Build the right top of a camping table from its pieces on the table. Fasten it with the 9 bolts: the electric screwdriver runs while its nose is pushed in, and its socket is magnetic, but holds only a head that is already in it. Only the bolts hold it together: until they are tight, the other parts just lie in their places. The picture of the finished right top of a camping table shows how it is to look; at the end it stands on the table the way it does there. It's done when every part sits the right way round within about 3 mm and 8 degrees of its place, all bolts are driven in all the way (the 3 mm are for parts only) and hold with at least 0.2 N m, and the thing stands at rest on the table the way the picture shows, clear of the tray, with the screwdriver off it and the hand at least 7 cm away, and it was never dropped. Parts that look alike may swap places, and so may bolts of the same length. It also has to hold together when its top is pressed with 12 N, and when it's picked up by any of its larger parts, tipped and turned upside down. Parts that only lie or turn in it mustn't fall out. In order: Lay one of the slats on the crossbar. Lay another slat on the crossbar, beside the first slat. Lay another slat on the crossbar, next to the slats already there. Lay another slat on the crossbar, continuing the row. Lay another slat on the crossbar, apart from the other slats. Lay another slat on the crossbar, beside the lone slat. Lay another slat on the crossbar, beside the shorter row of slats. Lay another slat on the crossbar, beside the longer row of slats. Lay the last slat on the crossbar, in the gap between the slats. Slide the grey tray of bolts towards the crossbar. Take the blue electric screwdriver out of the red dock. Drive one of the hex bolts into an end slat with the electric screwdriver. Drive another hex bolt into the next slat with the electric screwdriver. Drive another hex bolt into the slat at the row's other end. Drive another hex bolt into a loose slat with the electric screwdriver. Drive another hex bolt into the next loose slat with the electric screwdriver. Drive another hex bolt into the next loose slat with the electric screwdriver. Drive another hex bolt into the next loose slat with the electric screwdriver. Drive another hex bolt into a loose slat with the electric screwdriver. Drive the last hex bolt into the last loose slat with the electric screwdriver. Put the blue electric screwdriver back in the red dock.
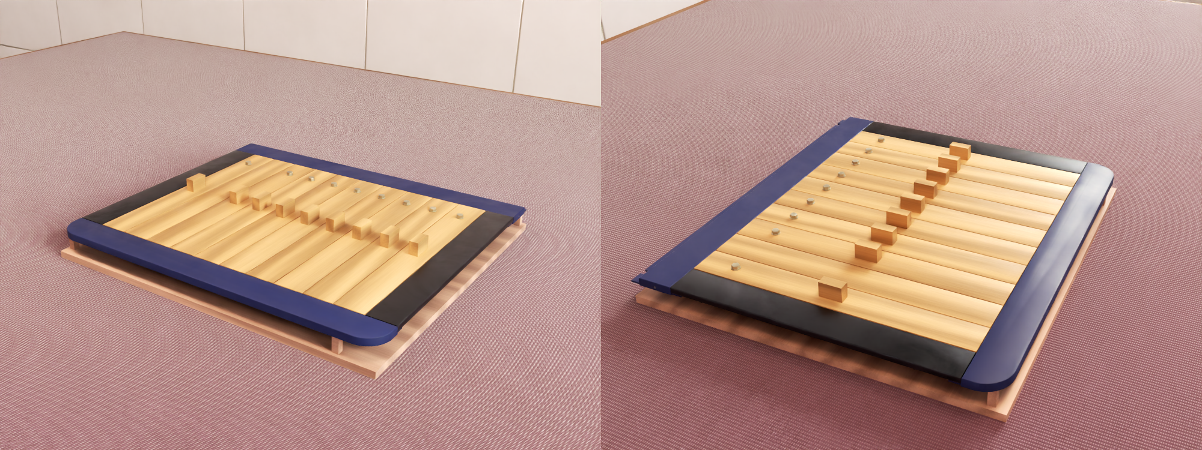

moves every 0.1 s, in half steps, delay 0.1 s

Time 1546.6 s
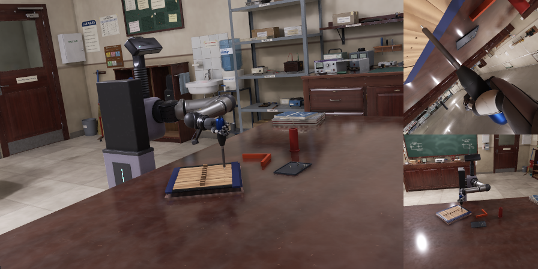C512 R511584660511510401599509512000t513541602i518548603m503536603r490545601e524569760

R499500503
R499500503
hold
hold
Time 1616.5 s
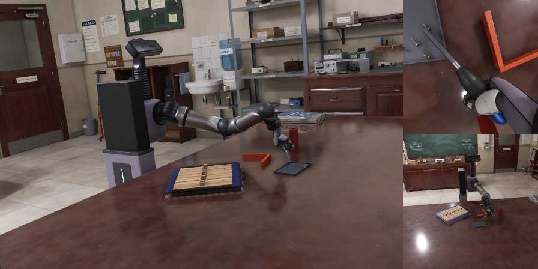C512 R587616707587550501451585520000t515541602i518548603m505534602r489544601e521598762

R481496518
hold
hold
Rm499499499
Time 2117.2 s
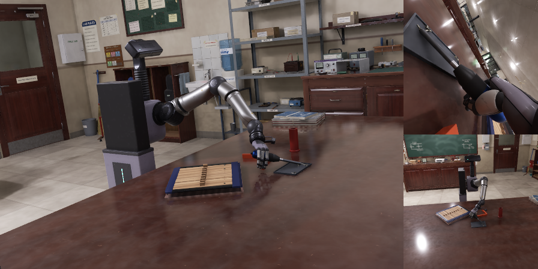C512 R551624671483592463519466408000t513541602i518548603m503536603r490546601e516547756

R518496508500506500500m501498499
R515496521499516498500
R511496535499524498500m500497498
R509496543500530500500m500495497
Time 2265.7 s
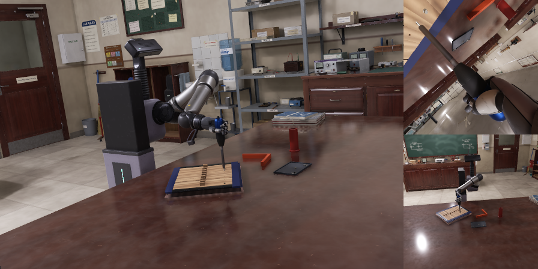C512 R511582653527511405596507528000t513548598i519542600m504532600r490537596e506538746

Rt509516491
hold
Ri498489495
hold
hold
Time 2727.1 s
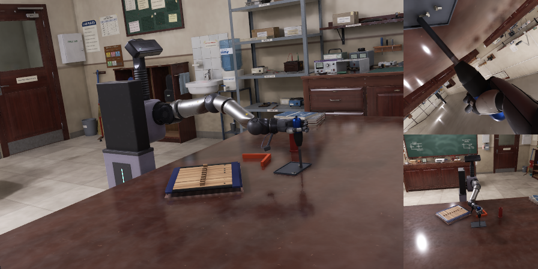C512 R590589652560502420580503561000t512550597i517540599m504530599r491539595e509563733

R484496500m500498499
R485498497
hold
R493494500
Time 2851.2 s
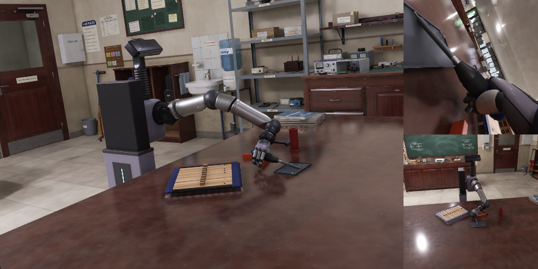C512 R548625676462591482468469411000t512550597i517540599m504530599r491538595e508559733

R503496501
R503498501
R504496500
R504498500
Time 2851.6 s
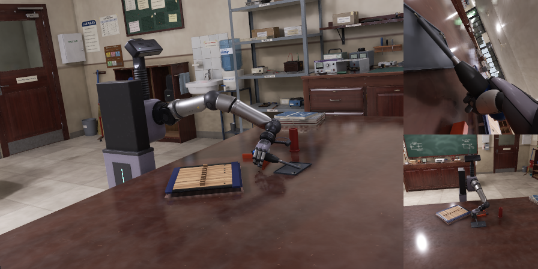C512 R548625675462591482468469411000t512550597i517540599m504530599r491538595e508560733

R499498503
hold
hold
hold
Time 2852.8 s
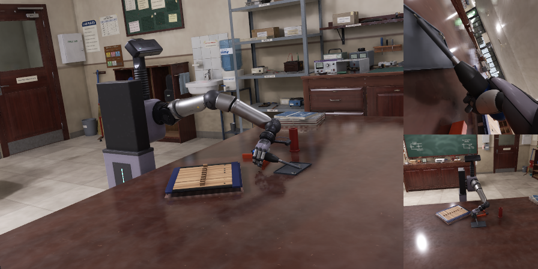C512 R548624676462591482468469411000t512550597i517540599m504530599r491538595e508559733

R479476512
R483482510
hold
hold
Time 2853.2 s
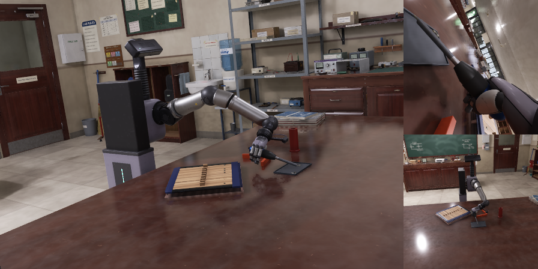C512 R545621677462591482468469411000t512550597i517540599m504530599r491538595e505554733

hold
hold
hold
hold
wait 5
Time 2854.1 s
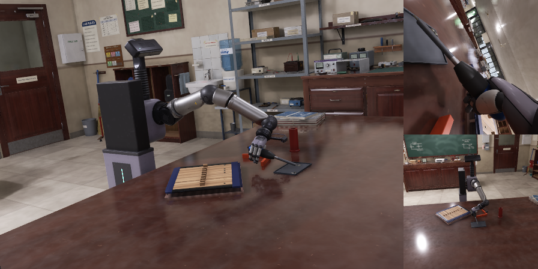C512 R545621677462591482468469411000t512550597i517540599m504530599r491538595e505553733

hold
hold
hold
hold
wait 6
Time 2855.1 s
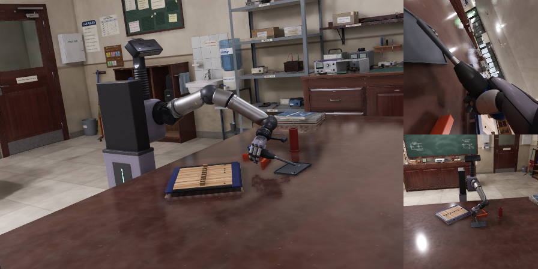C512 R545621677462591482468469411000t512550597i517540599m504530599r491538595e505553733

hold
hold
hold
hold
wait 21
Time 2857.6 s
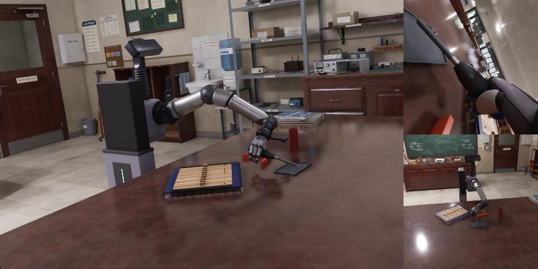C512 R545621677462591482468469411000t512550597i517540599m504530599r491538595e505553733

hold
hold
hold
hold
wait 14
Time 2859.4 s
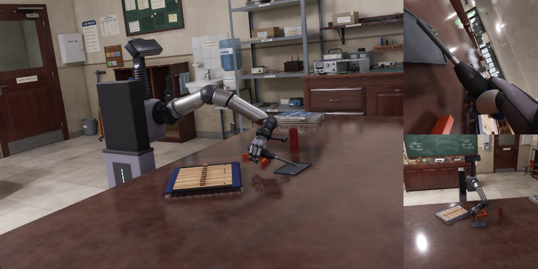C512 R545621677462591482468469411000t512550597i517540599m504530599r491538595e505553733

hold
hold
hold
hold
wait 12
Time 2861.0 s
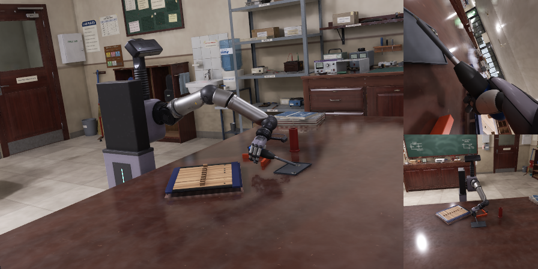C512 R545621677462591482468469411000t512550597i517540599m504530599r491538595e505553733

hold
hold
hold
hold
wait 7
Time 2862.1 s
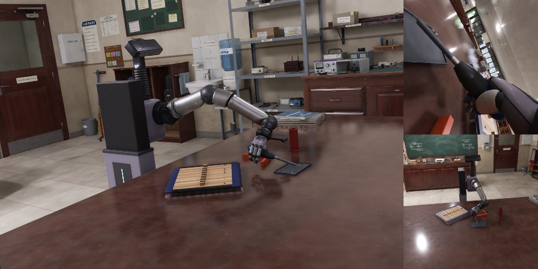C512 R545621677462591482468469411000t512550597i517540599m504530599r491538595e505553733

hold
hold
hold
hold
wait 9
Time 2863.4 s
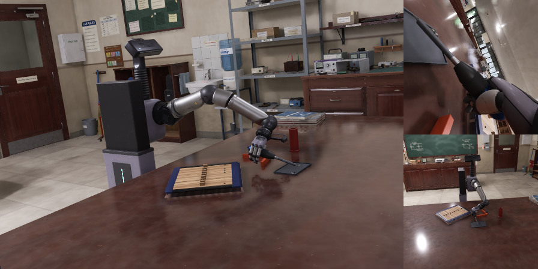C512 R545621677462591482468469411000t512550597i517540599m504530599r491538595e505553733

hold
hold
hold
hold
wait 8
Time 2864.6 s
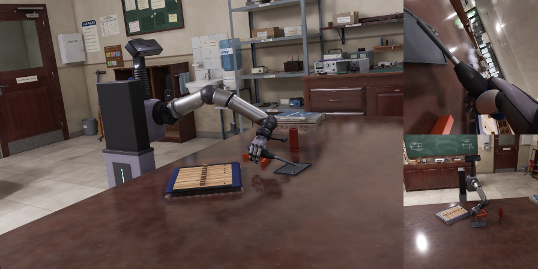C512 R545621677462591482468469411000t512550597i517540599m504530599r491538595e505553733

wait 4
R500494500
R501490490494494501500
R503484477489486504500
R504476459482476508500
R506470446477470511500
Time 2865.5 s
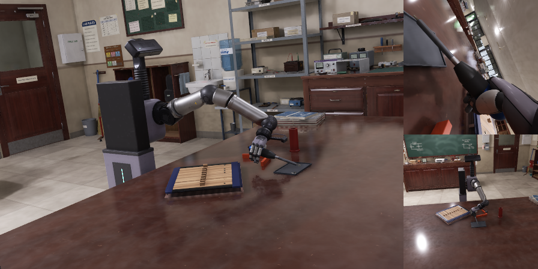C512 R545620675461589477472465410000t512550597i517540599m504530599r491538595e505553733

R508466438473466513500
R510464437471464514500
R512460437470462515500
R513460439471462517500e509498511
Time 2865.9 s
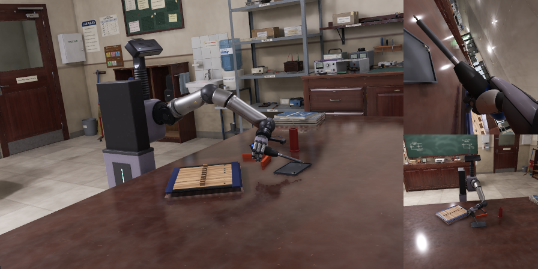C512 R547615664460581457492451413000t512550597i517540599m504530599r491538595e505553733

R514456444472462519500
R514454448473462521500
R514452453473464521500
R513450458473464521500
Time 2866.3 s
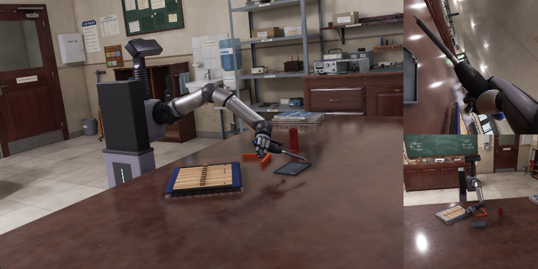C512 R549608655463569437516438423000t512550597i517540599m504530599r491538595e506552735

R512450461472464523500
R511446463473464525500
R512444465473466525500
R513440467473468525500
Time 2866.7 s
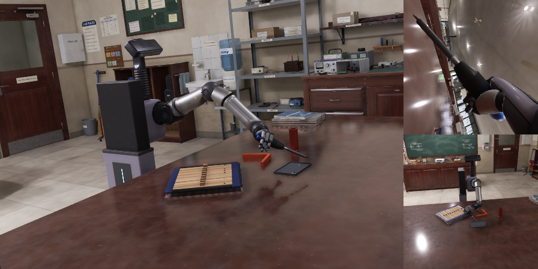C512 R551601647469553421539431438000t512550597i517540599m504530599r491538595e507550736

R510436469474468527500
R506432471474468527500e505488513
R499428475473470529500
R494426478473472529500
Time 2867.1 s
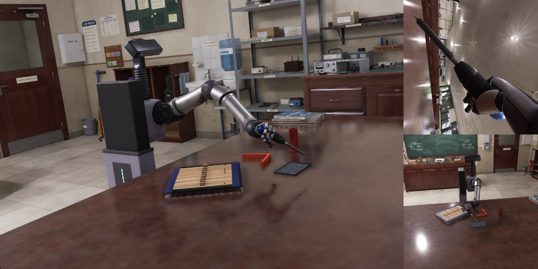C512 R553591642477536410559431458000t512550597i517540599m504530599r491538595e507549738

R489426481473472529500
R484426480471474530500
R477424484472474532500
R470424488472476532500
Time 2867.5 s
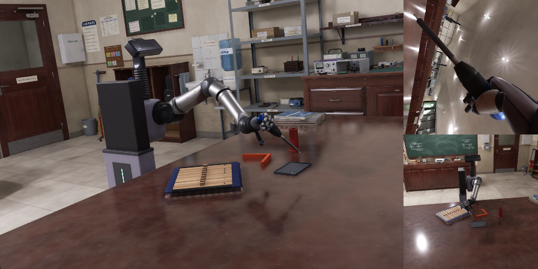C512 R552579638487518402575438479000t512550597i517540599m504530599r491538595e507545740

R461426493473478534500
R453432495474478536500
R443438498477478536500
R436448500480478537500
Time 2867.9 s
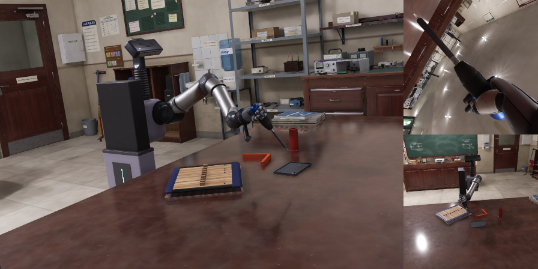C512 R546568636498501400588452498000t512550597i517540599m504530599r491538595e505541741

R426462504484476540500e490484503
R416478507486476540500
R408494512492476542500
R400510519496474541500
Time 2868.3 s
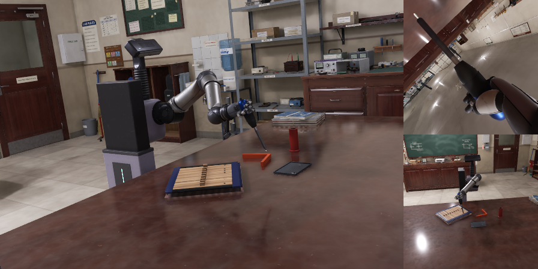C512 R534562636512492401595473514000t512550597i517540599m504530599r491538595e503538742

R393530530504474539500
R389546536510474538500
R402556534512476532500
R423558526511480526500
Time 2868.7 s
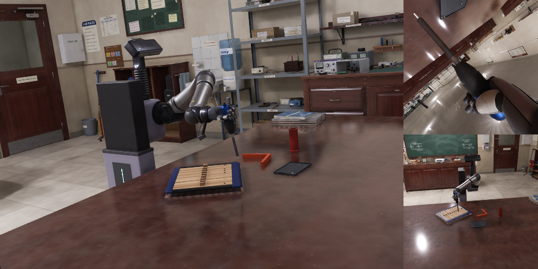C512 R517567640528498404596494528000t512550597i517540599m504530599r491538595e501537740

R452556514
R478548506505494509500
R494532501
hold
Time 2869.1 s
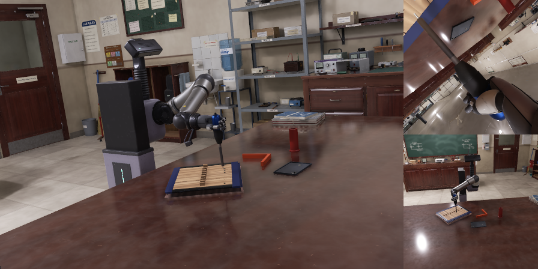C512 R509577642535504406594502535000t512550597i517540599m504530599r491538595e500541736

hold
hold
hold
hold
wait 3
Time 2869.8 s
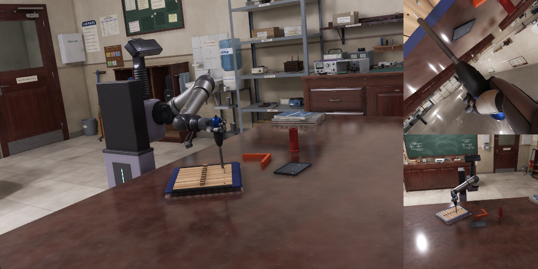C512 R509578642535505406594502535000t512550597i517540599m504530599r491538595e500542735

hold
hold
hold
hold
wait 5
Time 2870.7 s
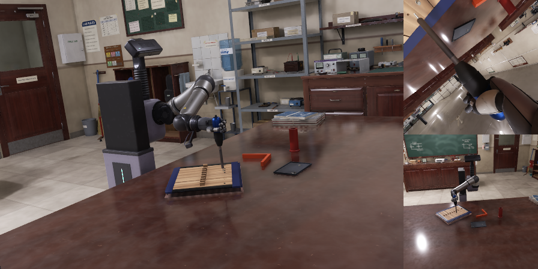C512 R509578642535505406594502535000t512550597i517540599m504530599r491538595e500542735

hold
hold
hold
hold
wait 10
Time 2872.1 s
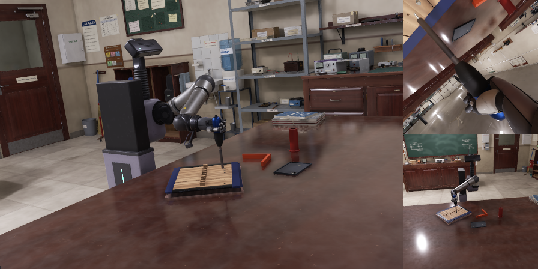C512 R509578642535505406594502535000t512550597i517540599m504530599r491538595e500542735

hold
hold
hold
hold
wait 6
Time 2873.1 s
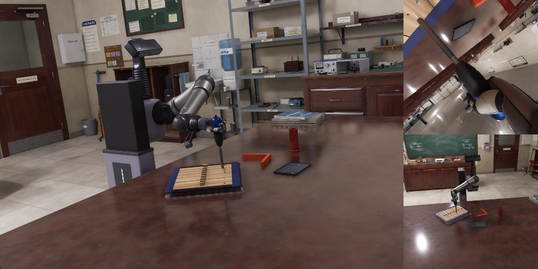C512 R509578642535505406594502535000t512550597i517540599m504530599r491538595e500542735

hold
hold
hold
hold
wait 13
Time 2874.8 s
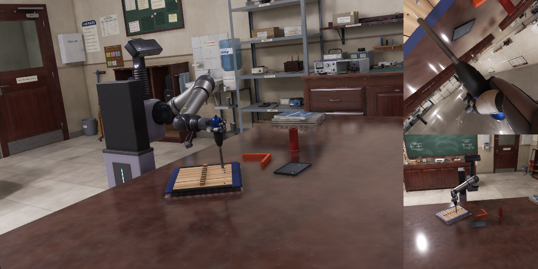C512 R509578642535505406594502535000t512550597i517540599m504530599r491538595e500542735

hold
hold
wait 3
R501500502
R502502499
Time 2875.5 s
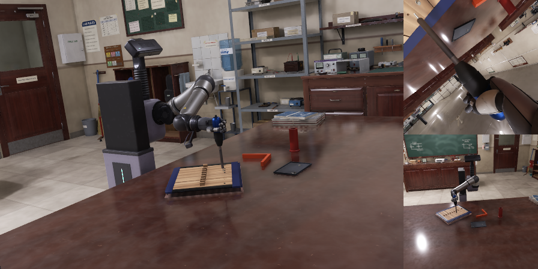C512 R509578642535505406594502535000t512550597i517540599m504530599r491538595e500542735

R502506496498500501500
R504506495
R504506495
R503504498498500501500
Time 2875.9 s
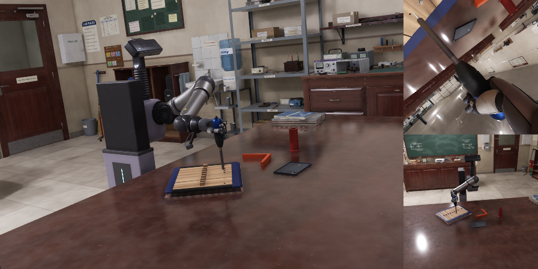C512 R510579641535504406594502535000t512550597i517540599m504530599r491538595e500543734

R502502499
R501500502
R499500503
hold
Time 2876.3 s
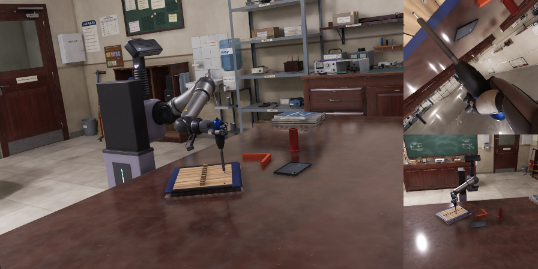C512 R510580640535503406594503535000t512550597i517540599m504530599r491538595e501544734

R499500503
hold
R499500503
hold
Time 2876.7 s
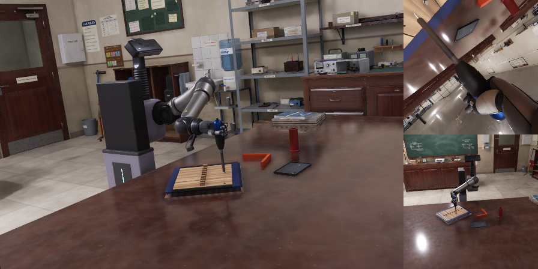C512 R510581640535503406594503535000t512550597i517540599m504530599r491538595e501544733

hold
R499500503
hold
R499496503
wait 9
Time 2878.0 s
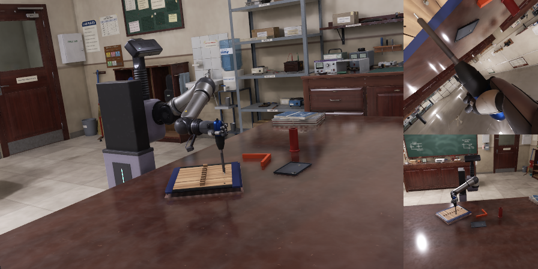C512 R510581640535503406594503535000t512550597i517540599m504530599r491538595e501544733

hold
hold
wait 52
R499494503
R499492503
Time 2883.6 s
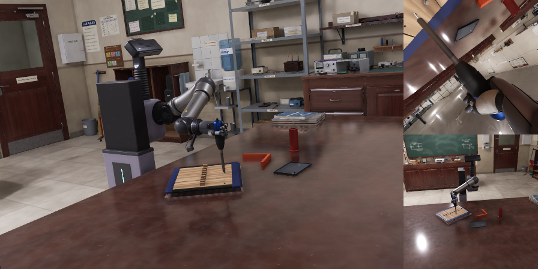C512 R510581640535503406594503535000t512550597i517540599m504530599r491538595e501544733

R500492504
hold
hold
R499498503
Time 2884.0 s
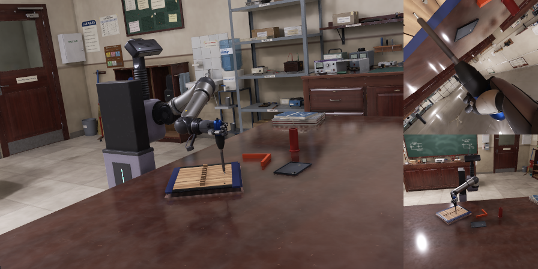C512 R511580640535503406594503535000t512550597i517540599m504530599r491538595e501544734

R499500503
hold
R500500504
R500500504
R499500503
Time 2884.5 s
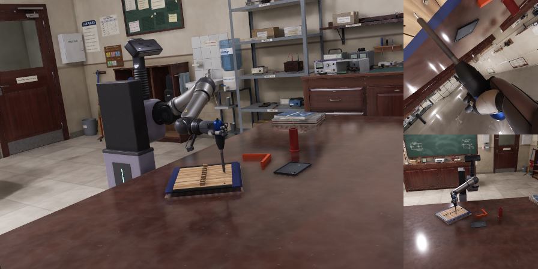C512 R511581640535503406594503535000t512550597i517540599m504530599r491538595e501544733

R499500503
hold
hold
R499500503
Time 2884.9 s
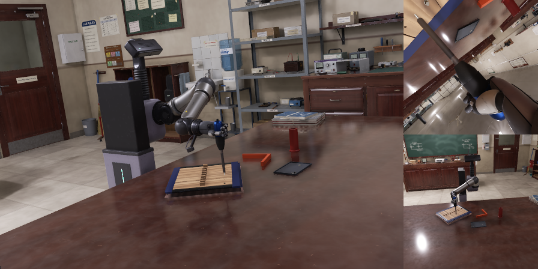C512 R511581640535503406594503535000t512550597i517540599m504530599r491538595e501545733

hold
R499500503
R500500504
hold
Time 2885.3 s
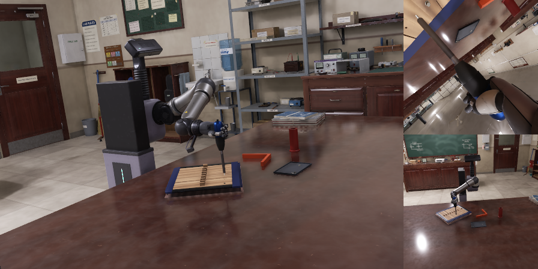C512 R511582640535503406594503535000t512550597i517540599m504530599r491538595e501545733

hold
R498498504
R499500503
hold
hold
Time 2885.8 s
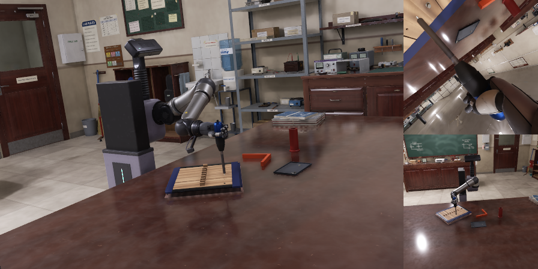C512 R511582640535503406594503535000t512550597i517540599m504530599r491538595e501545733

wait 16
R499498503
R499502503
R499506503
R499510503
R499512503
